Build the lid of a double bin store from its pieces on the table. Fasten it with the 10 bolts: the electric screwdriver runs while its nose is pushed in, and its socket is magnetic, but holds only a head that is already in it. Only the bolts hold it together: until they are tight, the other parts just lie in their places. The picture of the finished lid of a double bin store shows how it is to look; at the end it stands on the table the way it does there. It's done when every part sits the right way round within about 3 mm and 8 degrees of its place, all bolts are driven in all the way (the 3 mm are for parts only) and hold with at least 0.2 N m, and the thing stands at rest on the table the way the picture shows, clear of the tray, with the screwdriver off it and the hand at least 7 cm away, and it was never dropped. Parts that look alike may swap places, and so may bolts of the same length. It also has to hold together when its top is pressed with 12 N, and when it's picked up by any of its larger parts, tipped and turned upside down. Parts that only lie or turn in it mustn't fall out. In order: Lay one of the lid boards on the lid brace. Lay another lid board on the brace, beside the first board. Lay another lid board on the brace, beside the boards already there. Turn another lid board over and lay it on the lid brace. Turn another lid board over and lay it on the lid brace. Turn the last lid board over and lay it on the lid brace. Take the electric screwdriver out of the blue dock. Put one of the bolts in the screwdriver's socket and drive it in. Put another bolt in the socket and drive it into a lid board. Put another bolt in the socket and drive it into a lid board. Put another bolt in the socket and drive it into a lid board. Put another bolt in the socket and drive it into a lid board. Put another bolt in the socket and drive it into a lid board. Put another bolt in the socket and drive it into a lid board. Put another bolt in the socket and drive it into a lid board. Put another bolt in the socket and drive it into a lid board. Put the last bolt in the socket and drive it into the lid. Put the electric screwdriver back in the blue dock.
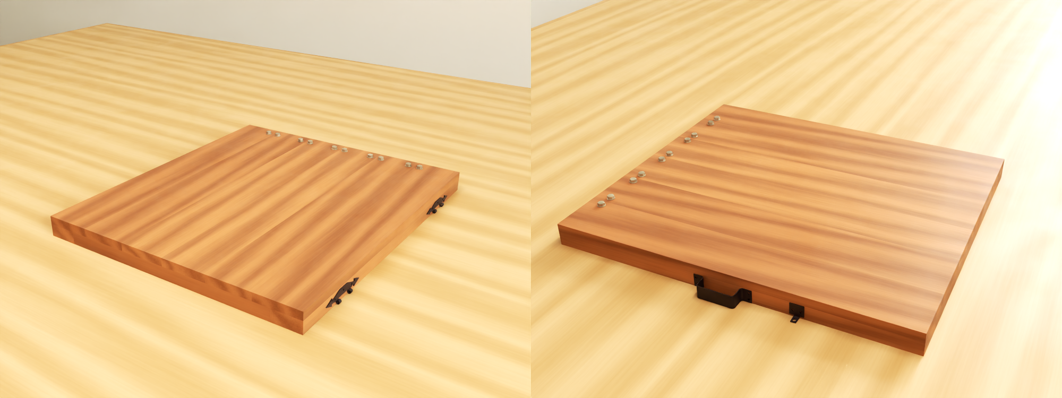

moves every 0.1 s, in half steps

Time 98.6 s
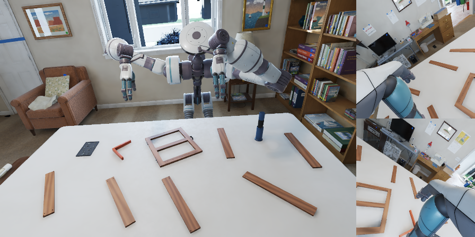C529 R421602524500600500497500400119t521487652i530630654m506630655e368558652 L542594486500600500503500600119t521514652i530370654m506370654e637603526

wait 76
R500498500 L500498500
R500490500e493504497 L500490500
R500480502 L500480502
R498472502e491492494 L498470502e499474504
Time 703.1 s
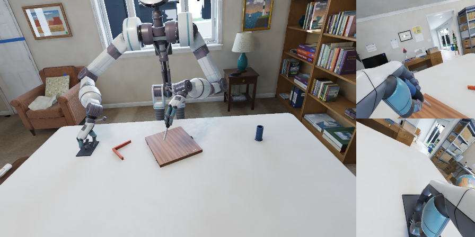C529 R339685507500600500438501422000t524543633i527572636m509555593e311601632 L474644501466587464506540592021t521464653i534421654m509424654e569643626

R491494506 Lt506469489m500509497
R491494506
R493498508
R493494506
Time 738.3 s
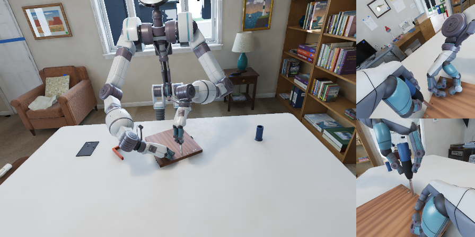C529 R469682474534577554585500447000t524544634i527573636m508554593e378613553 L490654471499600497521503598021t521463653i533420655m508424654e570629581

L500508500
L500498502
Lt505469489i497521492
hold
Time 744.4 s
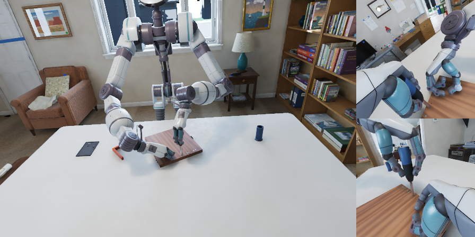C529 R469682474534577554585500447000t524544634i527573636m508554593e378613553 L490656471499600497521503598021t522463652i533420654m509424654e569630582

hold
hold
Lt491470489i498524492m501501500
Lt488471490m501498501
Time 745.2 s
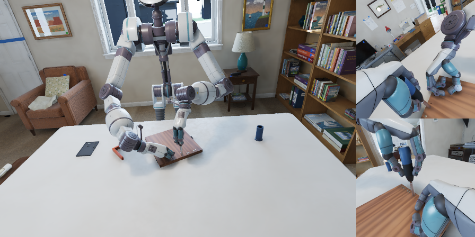C529 R469682474534577554585500447000t524544634i527573636m508554593e378613553 L490656471499600497521503598021t519463652i534421655m509423654e569630582

R502508500 L502508500t506470490
R502508498 L500506500
R500508498 L500502502
L500498502
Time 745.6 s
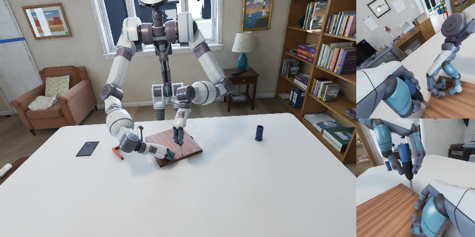C529 R469684474534577554585500447000t525544634i527573636m508554593e380614552 L490655471499600497521503598021t519463653i534421654m509423654e569630582

L502494500t506470489
Rt499500500 L502488500
L502478500t506470489
L500474500
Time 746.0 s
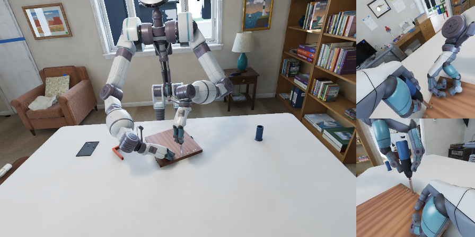C529 R469684474534577554585500447000t524544634i527573636m508554593e379613552 L490653471499600497521503598021t519463653i534421655m509423654e570629581

R500498502 L498480500t507470489
R500492502 L500484500
R500488500
R500488500
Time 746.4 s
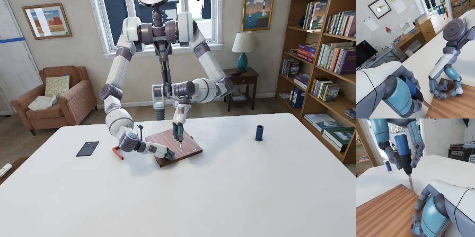C529 R469682474534577554585500447000t524543634i527573636m508554593e378613553 L490649470499600497521503598021t521463653i534421655m509423654e570628580

R500492502 Lm500509497
Lt506469489
hold
hold
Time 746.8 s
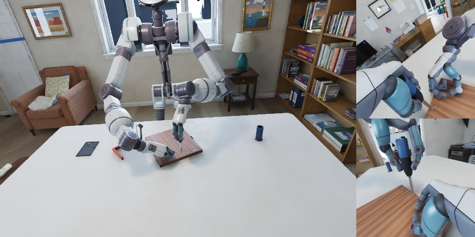C529 R469681474534577554585500447000t524543634i527573636m508554593e378613553 L490649471499600497521503598021t521463653i534420655m509424654e570628580

hold
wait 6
Lt506469489
hold
hold
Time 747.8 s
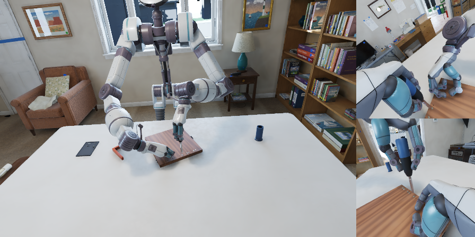C529 R469681474534577554585500447000t524543634i527573636m508554593e378613553 L490650471499600497521503598021t521463653i534420655m509424654e570628580

hold
hold
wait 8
Li496523491
hold
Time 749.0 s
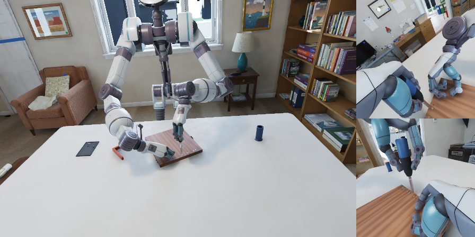C529 R469681474534577554585500447000t524543634i527573636m508554593e378613553 L490650471499600497521503598021t522463653i534420655m509424654e570628580

Lt506469488
hold
hold
Li497523491
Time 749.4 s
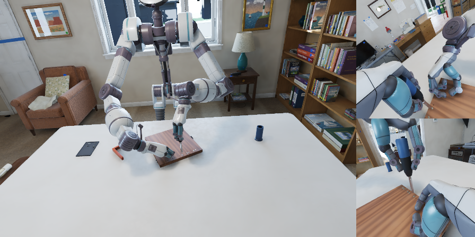C529 R469681474534577554585500447000t524543634i527573636m508554593e378613553 L490650471499600497521503598021t523463653i533420655m509424654e570628580

hold
hold
Lt504469489
hold
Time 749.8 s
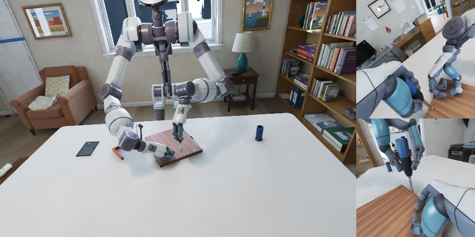C529 R469681474534577554585500447000t524543634i527573636m508554593e378613553 L490650471499600497521503598021t523463653i534420655m509424654e570628580

hold
hold
hold
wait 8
Re512514508
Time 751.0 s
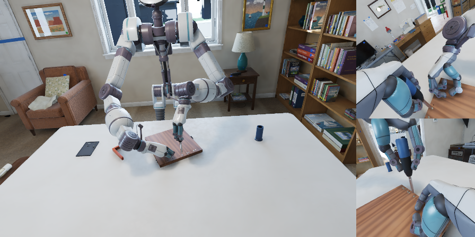C529 R469681474534577554585500447000t524543634i527573636m508554593e378613553 L490650471499600497521503598021t523463653i534420655m509424654e570628580

Re522526516
Re524528517
Re526526517
Re526522515
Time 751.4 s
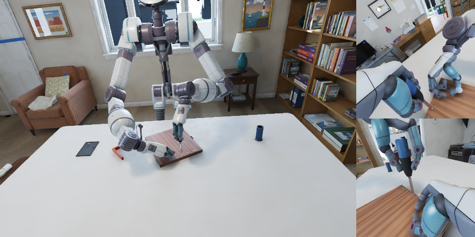C529 R469681474534576554584500446000t524543634i527573636m508554593e383619556 L490649471499600497521503598021t523463653i534420655m509424654e570628580

Lm500508497
Lt504469489
L498498500
hold
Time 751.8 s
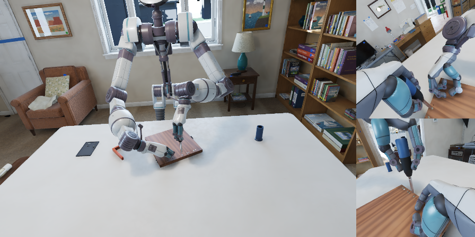C529 R469681474534577554585500447000t524543634i527573636m508554593e385620557 L490650471499600497521503598021t522463653i534420655m509424654e570628580

hold
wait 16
R498494500 L499494504
R496486499 L495490507498500502500
R487472495498502500500 L492486518495498507500
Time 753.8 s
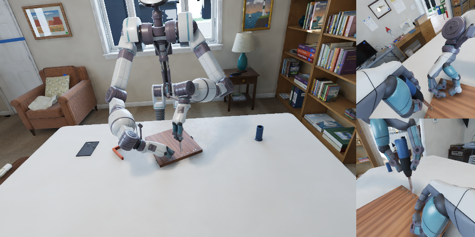C529 R469680474534577554585500447000t524543634i527573636m508554593e384620557 L489649471499600497521503598021t522463653i534420655m509424654e570629581

R478458490497504503500 L488482529492498510500
R460446486495508505500 L483480545487498515500
R447438481493510506500 L480480559484496520500
R433438475491510506500 L478488568480496523500
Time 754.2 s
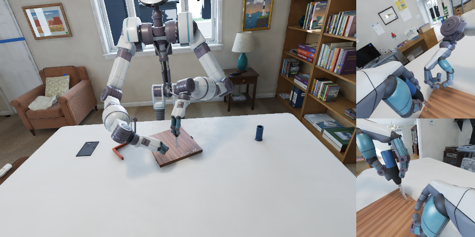C529 R461669470534580549582501442000t524543634i527573636m508554593e375618559 L485645480488598488518514597021t522463653i534420654m509424654e572633592

R425442473491510506500 L472492571479496525500
R414450471491512506500 L472498569479496525500
R408458472491512506500 L471500565480496523500e496528605
R405464475493510506500 L473502557483496518500
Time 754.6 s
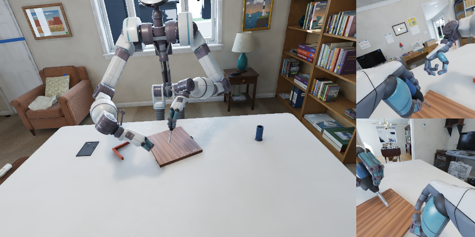C529 R443658464534585540576500435000t524543634i527573636m508554593e362613561 L479644494471592472510532594021t522464653i534421654m509424654e572639614

R401470476493510508500 L477502544486498513500
R398478481491512508500 L481504528492498510500
R399480487491512508500e438478525 L487502517
R399484497491512508500 L493500508
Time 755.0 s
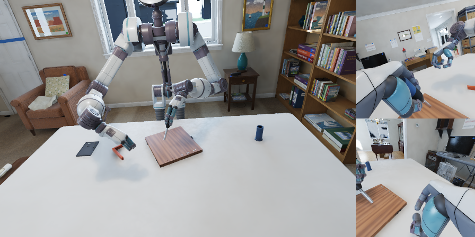C529 R421652459532589532570500429000t524543634i527573636m508554593e350608565 L474644501465587465506539592021t521464653i534421654m509424654e569643626

R396488503494510509500 L497498503
R396492510494510509500
R397494516491512508500
R399498525491512508500
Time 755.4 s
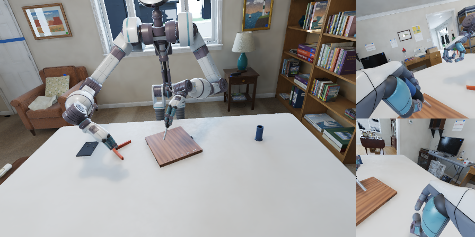C529 R398651460529593524564500423000t524543634i527573636m508554593e337605575 L474644501465587466506539592021t521464653i534421654m509424654e569643626

R401498533494512509500 Lt506469488
R402502541494512509500
R405508545494510509500e439476570
R410512550494510509500
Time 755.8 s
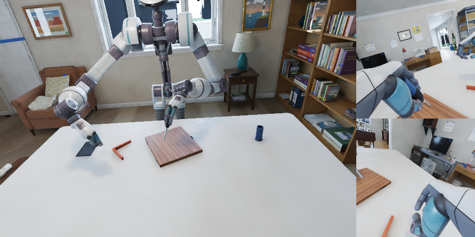C529 R376652468524596517557500418000t524543634i527573636m508554593e324601589 L474644501465587466506539592021t522464653i534421654m509424654e569643626

R411512554494512509500 Lt506469489
R415518561494512509500
R418520564494512509500
R422522566496510511500
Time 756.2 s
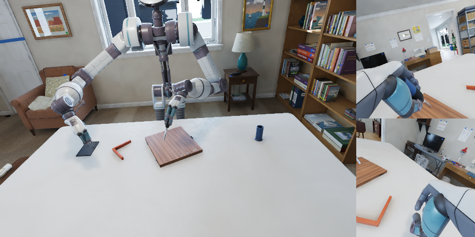C529 R357655481518598510549500413000t524543634i527573636m508554593e312595607 L474644501465587466506539592021t522464653i534421654m509424654e569643626

R424526567496510511500
R427532569496512509500
R429536568496512509500
R434544567496510511500
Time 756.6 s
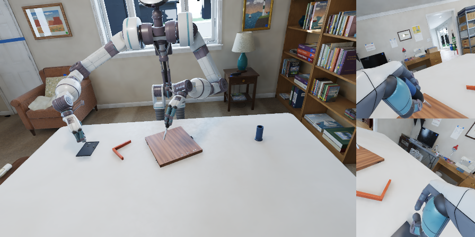C529 R341662495511599505542500409000t524543634i527573636m508554593e303585624 L474644501465587466506539592021t522464653i534421654m509424654e569643626

R440552566496510511500
R447560560496510511500
R453562551496510509500e487472533
R466560540497510507500
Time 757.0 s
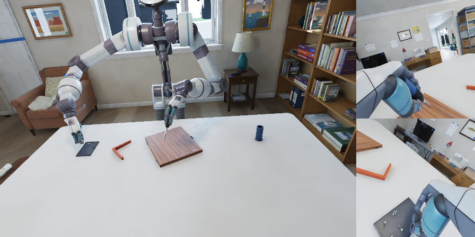C529 R329674508504600501534500406000t524543634i527573636m508554593e299578634 L474644501465587466506539592021t522464653i534421654m509424654e569643626

R476554530497506507500
R485536517499504506500
R494524509
R497510503
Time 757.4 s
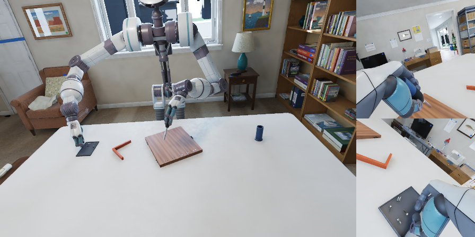C529 R325683512500600501531501405000t524543634i527573636m508554593e299579637 L474644501465587466506539592021t522464653i534421654m509424654e569643626

R498504500
R500500500498500500500
hold
hold
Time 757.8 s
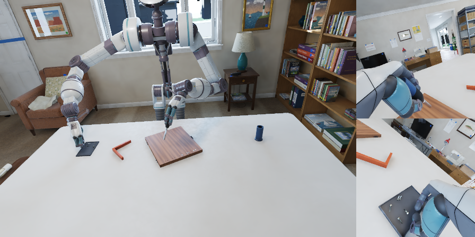C529 R325683512500600500531500405000t524543634i527573636m508554593e299579637 L474644501465587466506539592021t522464653i534421654m509424654e569643626

hold
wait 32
R502502502
R507502503
R511504504
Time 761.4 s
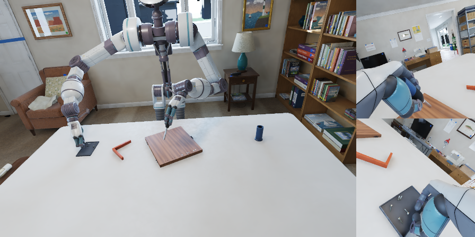C529 R325684513500600500531500405000t524543634i527573636m508554593e299579637 L474644501465587466506539592021t522464653i534421654m509424654e569643626

R511504504
R511504506
R511502506
R511504504
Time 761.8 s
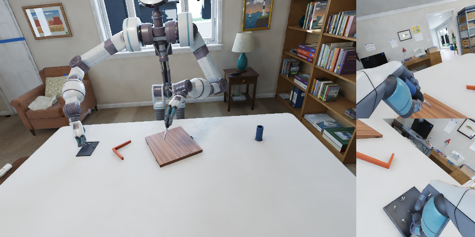C529 R328684513500600500531500405000t524543634i527573636m508554593e299579637 L474644501465587466506539592021t522464653i534421654m509424654e569643626

R511504504
R511504504
R509504504
R509506504
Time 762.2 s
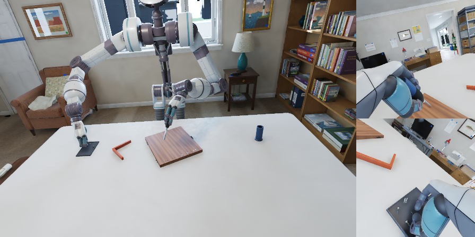C529 R330685514500600500531500405000t524543634i527573636m508554593e300580638 L474644501465587466506539592021t522464653i534421654m509424654e569643626

R504508501
R502510500
R500510500
R500510500
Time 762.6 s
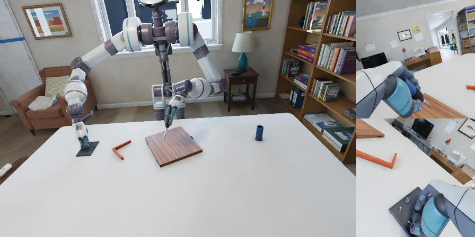C529 R331687514500600500531500405000t524543634i527573636m508554593e301582638 L474644501465587466506539592021t522464653i534421654m509424654e569643626

R498510500
R500510502
R500500500
hold
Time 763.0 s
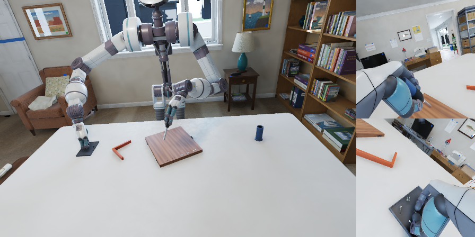C529 R331688514500600500531500405000t524543634i527573635m508554593e301583638 L474644501465587466506539592021t522464653i534421654m509424654e569643626

hold
Ri499500500
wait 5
R500502502
R500504502 Lt507469488
R500506502t500504500i500497500
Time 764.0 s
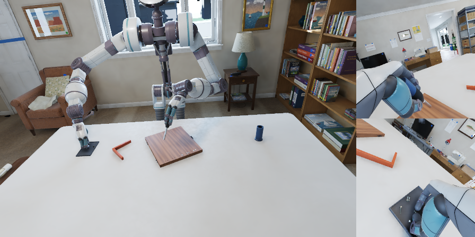C529 R331688514500600500531500405000t524543634i527573635m508554593e301583638 L474644501465587466506539592021t522464653i534421654m509424654e569643626

Rt500505500i500495501 Lt506469489
Rt500505500
Rt500504500i500496501 Lm500507498
Rt500499499i500500501
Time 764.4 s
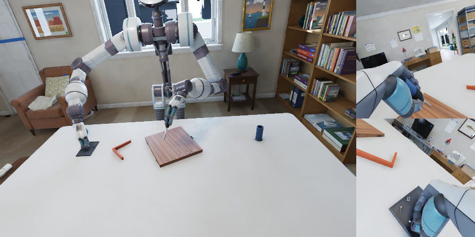C529 R331688514500600500531500405000t524549634i527568635m508554593e301583638 L474644501465587466506539592021t523464653i534420654m509425654e569643626

R498506502t501502498i501498499m500500499
Rt501504497i501496498m500500496 Lm500507497
Rt501506498i501495498
R500500502m500500496
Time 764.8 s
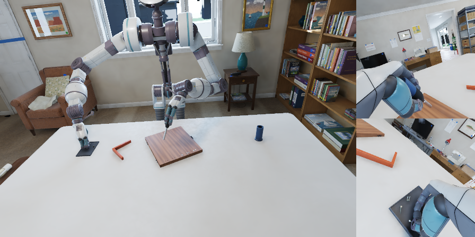C529 R331688514500600500531500405000t524550632i528566634m508554590e301583638 L474644501465587466506539592021t523464653i534420654m509425654e569643626

R500494502m500500496
R500486500m500500496
R500478500m500500496
R500480500m500500496
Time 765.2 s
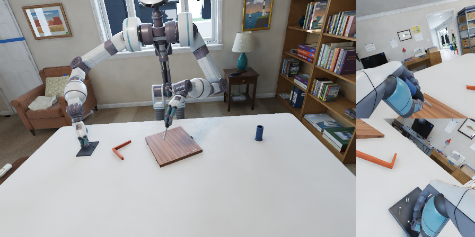C529 R331686515500600500531500405000t524550633i528566635m508554585e300581638 L474644501465587466506539592021t523464653i534420654m509425654e569643626

Rm500500496 Lt504468488
Rm500500496
Rm500501497
Lt505469489
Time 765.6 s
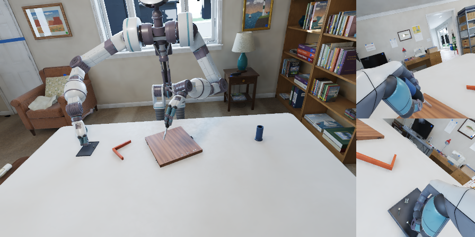C529 R331685514500600500531500405000t524550633i528566635m508555580e300580638 L474644501465587466506539592021t522464653i534421654m509424654e569643626

Rm500501499
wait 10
R500498498
R499496496500496500500
R501494494500492500500
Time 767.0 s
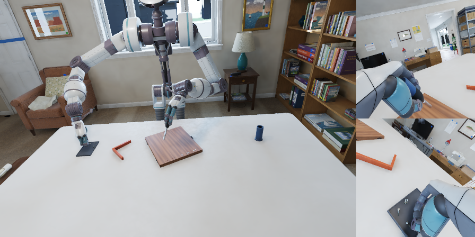C529 R331684514500600500532500405000t524550633i528566635m508556579e300580638 L474644501465587466506539592021t522464653i534421654m509424654e569643626

R500494492500488500500
R499496488500482500500
R499498488502476500500 Lt506469489
R500498490502472500500
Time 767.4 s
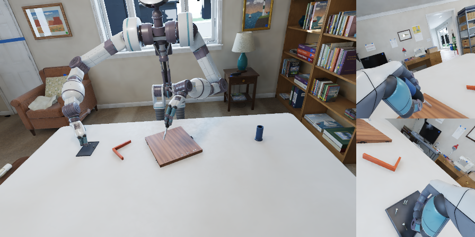C529 R331683512500600500544500410000t524550633i528566635m508556579e300581635 L474644501465587466506539592021t522464653i534421654m509424654e569643626

R499498488500468498500
R500498490500466498500
R502498489500468500500
R499498488500468502500
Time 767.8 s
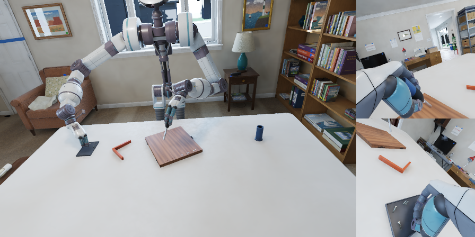C529 R331683510500600500565500424000t524550633i528566635m508556579e303586631 L474644501465587466506539592021t522464653i534421654m509424654e569643626

R499500488500468500500
R500500490502468500500
R502498489502466500500
R502498489500466500500
